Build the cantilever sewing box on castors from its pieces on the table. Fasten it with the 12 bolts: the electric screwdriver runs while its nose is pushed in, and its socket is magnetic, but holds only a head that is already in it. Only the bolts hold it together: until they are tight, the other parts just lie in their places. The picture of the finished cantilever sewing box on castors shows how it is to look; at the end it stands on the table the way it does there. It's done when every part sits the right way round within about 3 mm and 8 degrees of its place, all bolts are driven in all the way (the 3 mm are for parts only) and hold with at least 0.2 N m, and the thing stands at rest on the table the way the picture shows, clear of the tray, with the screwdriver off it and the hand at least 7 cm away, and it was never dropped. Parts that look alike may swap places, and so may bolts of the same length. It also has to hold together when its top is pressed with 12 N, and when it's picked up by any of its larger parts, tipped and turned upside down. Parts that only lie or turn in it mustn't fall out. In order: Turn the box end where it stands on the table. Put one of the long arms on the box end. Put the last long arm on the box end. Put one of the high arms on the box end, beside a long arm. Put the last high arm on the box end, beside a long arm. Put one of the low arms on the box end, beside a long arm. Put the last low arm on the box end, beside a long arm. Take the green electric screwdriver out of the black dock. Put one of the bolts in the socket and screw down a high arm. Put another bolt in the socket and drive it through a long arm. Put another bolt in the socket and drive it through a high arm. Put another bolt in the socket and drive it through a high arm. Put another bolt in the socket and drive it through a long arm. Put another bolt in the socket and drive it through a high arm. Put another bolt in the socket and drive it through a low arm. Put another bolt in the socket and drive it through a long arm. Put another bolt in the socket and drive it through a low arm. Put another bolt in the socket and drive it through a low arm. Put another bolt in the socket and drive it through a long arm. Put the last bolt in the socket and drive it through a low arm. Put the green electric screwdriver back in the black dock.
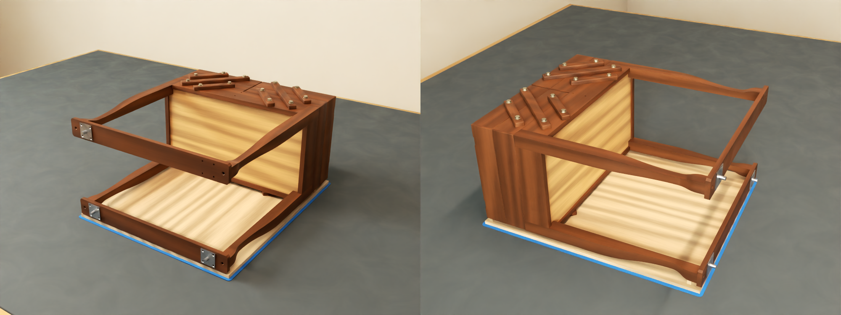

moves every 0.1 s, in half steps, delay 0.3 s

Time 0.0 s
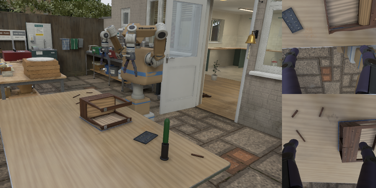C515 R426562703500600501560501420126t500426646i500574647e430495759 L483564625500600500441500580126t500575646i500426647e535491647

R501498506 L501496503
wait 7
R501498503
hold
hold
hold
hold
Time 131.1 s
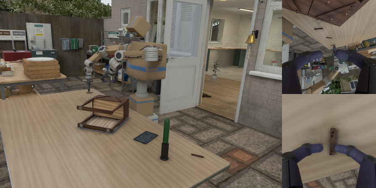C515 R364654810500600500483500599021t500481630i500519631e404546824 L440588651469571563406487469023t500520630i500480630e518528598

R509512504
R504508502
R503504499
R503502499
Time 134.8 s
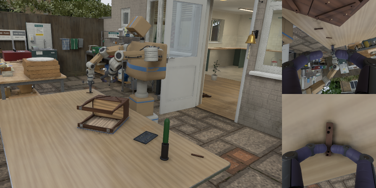C515 R367659812499600499482501598007t500488629i500511629e405548825 L440588651469571563406487468023t500520630i500480630e517528598

R504484502498500499500i500495498 L487508529510480483500
R502476501t500504498i500494497 L481510533511476481500t500499500
R504466495496498498500 L481510533509476480500
R507460485495498498500t500505498 L481510533509476480500
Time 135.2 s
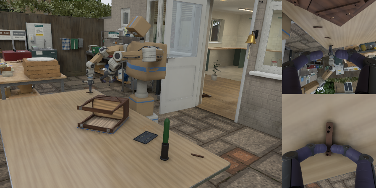C515 R367657812500600499482501598006t500488629i500511629e405547826 L437590655469571563409498458022t500520630i500481630e513529599

R515460467493496497500i500496498 L482510534511476481500
R522468446489496495500t500502500i500498500 L481508533511476481500
R502498501500500500500t500502500i500497500 L503498497499500502500
L512492483
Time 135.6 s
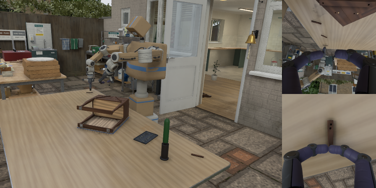C515 R368650809501600495481505598000t500492628i500506627e406542829 L432593662469571563419514444021t500519630i500481630e507531600

Rt500503499i500497499
Ri500496499 L504498502500502500500
Rt500503499
L503498499
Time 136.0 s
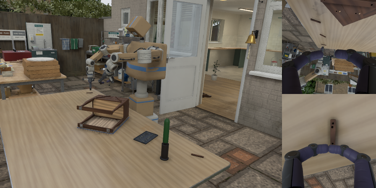C515 R368650809501600495481505598000t500493629i500506628e406543829 L432592662468571563419513444021t500519630i500481630e507532600

Rt500503498i500496498
Rt500504498
hold
hold
Ri500495498
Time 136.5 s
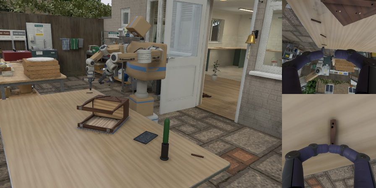C515 R368650809501600495481505598000t500493629i500506629e406543829 L432592662469571563418514444021t500519630i500481630e507531600

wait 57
R497496501502500501500i500496498
R486500502504498502500t500500499i500500499
R477504503505494502500t500492501i500508501
R474506504505492502500t500488501i500512502
R479504503505494502500i500511502
R488500503
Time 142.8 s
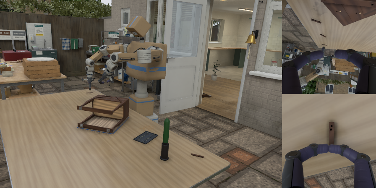C515 R366651810501600497480503598000t500492629i500506629e405543827 L432592662469571563418514444021t500519630i500481630e507531600

hold
hold
hold
hold
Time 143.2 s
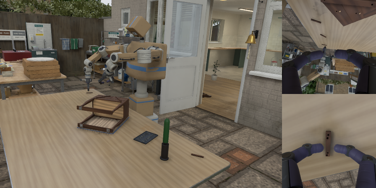C515 R362652810500600500476500597020t500481630i500518631e403545822 L432592662469571563418514444021t500519630i500481630e507531600

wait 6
R511504500
R519512502
R523516504
R523514504
R522512501
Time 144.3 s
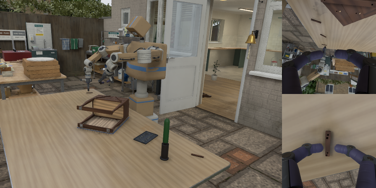C515 R363653811500600500476500597021t500481630i500518631e404546823 L432593662469571563418514444021t500519630i500481630e507531600

R517512501498498499500
R511512500
R506508501500500500500
R504504500
